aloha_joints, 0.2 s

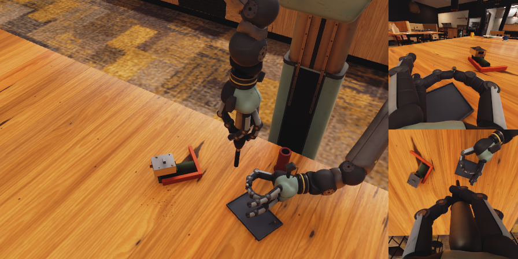R joints 106 8 -115 90 -69 16 82, 526 -15 1073, 0 -3 -100, 0 100 -3, 25, tips 0 -9 144, 23 2 146, 0 34 146, -23 -1 145. L joints -1 16 -22 67 -35 32 83, 502 27 845, 60 -80 -1, -80 -60 -4, 0, tips 0 9 129, 23 -78 145, 0 -6 131, -23 -78 145. Torso joints 876. Base. Camera 1121 245 1679, -61 -39 -69, -54 84 0
[-0.010, 0.272, -0.386, 1.162, -0.610, 0.557, 1.449, 0.00, 0.000, 0.009, 0.129, 0.023, -0.078, 0.145, 0.000, -0.006, 0.131, -0.023, -0.078, 0.145, 1.858, 0.135, -2.001, 1.578, -1.205, 0.276, 1.435, 0.20, 0.000, -0.009, 0.144, 0.023, 0.002, 0.146, 0.000, 0.034, 0.146, -0.023, -0.001, 0.145, 0.876, 0.000, 0.000, 0.000]

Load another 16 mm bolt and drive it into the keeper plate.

[-0.007, 0.228, -0.366, 1.141, -0.587, 0.551, 1.468, 0.00, 0.000, 0.004, 0.126, 0.023, -0.078, 0.145, 0.000, 0.002, 0.126, -0.023, -0.078, 0.145, 1.860, 0.136, -2.000, 1.579, -1.205, 0.276, 1.436, 0.08, 0.000, 0.009, 0.134, 0.023, 0.001, 0.145, 0.000, 0.007, 0.138, -0.023, -0.001, 0.145, 0.876, 0.000, 0.000, 0.000]
